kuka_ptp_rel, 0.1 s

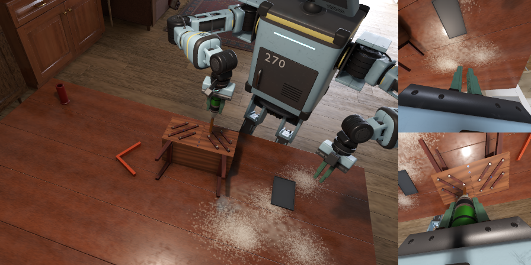R joints 96 31 -82 105 -91 97 53, 424 -116 308, -1 -1 -100, 35 -94 1, 37. L joints 104 74 -104 127 -109 67 -133, 406 328 252, 34 -5 -94, 17 98 1, 12. Torso joints 511. Base. Camera 1142 270 1019, -59 -36 -73, -60 79 9

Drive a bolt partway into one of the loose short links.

R: GRIP(0.0)
